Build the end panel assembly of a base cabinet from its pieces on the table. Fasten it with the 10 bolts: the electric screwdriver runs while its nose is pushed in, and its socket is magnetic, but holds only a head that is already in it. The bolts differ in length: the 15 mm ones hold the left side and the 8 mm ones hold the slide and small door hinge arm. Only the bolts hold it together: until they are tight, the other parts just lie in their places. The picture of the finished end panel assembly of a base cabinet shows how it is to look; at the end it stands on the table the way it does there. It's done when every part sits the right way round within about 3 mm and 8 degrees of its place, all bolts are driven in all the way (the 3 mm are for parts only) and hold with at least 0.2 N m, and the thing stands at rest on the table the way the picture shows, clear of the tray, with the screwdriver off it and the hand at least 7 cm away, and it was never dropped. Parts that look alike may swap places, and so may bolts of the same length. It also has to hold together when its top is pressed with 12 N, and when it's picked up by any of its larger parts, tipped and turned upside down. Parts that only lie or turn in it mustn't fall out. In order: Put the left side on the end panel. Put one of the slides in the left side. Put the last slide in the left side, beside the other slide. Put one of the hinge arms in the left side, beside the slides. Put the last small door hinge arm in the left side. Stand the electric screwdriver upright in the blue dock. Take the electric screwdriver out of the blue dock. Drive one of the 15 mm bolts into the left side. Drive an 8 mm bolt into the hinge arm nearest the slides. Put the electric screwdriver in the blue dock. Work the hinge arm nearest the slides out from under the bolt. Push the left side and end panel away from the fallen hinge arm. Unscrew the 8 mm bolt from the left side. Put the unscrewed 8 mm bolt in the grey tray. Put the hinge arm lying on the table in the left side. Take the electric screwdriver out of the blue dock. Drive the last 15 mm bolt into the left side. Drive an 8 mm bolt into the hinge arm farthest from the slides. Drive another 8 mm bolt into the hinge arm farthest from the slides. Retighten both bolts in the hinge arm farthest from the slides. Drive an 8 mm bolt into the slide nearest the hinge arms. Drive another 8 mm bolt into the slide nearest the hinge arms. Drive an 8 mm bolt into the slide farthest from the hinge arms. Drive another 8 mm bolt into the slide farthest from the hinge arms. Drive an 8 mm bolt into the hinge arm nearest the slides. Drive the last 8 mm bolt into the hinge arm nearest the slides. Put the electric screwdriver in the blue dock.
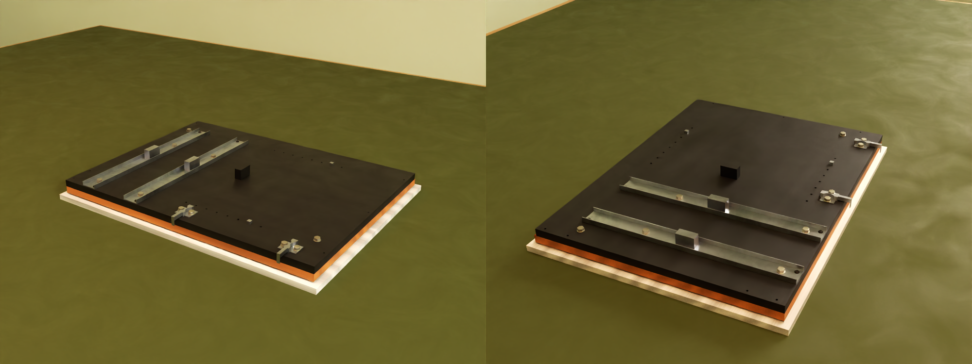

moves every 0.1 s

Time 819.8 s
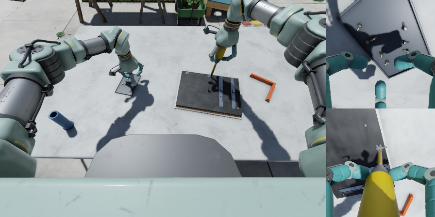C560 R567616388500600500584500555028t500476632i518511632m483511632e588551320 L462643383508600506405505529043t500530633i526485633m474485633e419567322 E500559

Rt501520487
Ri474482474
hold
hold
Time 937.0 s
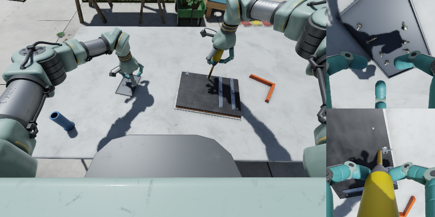C559 R562615387500600500582500558028t500475632i518510632m483511632e588542322 L461643384508600506404505528043t500530633i526485633m474485633e419566322 E500559

R500487497t501521485
Rt501521485
Rt501521485i474482475
R499496498t501521485
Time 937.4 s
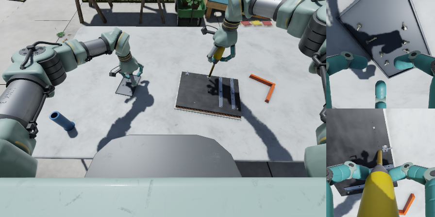C559 R559611387500600500582501558028t500475632i518510632m483511632e585539322 L458642384508600506404505528043t500530633i526485633m474485633e415565323 E500559

Rt501521485
Rt501521485
Rt501521485
Rt501521485
Rt501521485
Rt501521485
Rt501521485
Rt501521485
Rt501521485
Rt501521485
Rt501521485
Rt501521485
Rt501521485
R500497498t501521485
Rt501521485
Rt501521485
R500498498t501521485
R500500498t501521485
R500503498t501521485
R500505498t501521485
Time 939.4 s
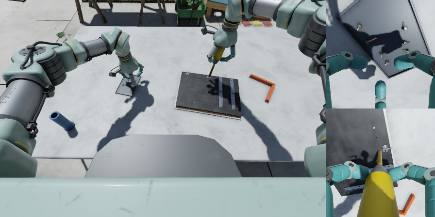C559 R559611387500600500582501558028t500475632i518510632m483511632e585539322 L458642384508600506404505528043t500530633i526485633m474485633e415565323 E500559

R499505498t501521485
R499505497500500499500t501521485
R499505497t501521485
R500505498t501521485
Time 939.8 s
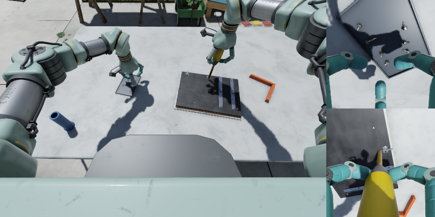C559 R562615387500600499582500558028t500475632i518510632m483511632e588542322 L461643384507600506404505528043t500530633i526485633m474485633e419566322 E500559

R500505498t501521485
R500503499t501521485
R500501500t501521485
Rt501521485
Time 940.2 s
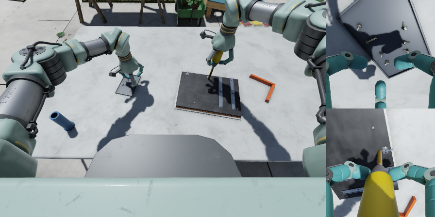C559 R563617387501600499582500558028t500475632i518510632m483511632e588543322 L461643384508600506404505528043t500530633i526485633m474485633e419566322 E500559

Rt501521485
Rt501521485
Rt501521485i474482474
Rt501521485
Rt501521485
Rt501521485
Rt501521485
Rt501521485
Rt501521485
Rt501521485
Rt501521485
R499498499t501521485
Rt501521485
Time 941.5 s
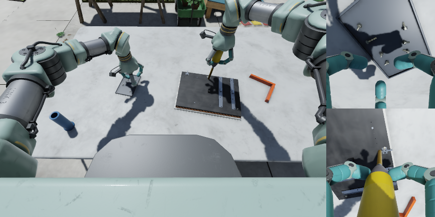C559 R559616388500600499582500558028t500475632i518510632m482511632e584542323 L458642384508600506404505528043t500530633i526485633m474485633e415565323 E500559

hold
hold
R500497498t501521486
Rt501521486
hold
Rt501521485
Rt501521485
hold
Rt501521486
Rt501521486
Rt501521486
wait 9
R500497499
hold
Rt501521486
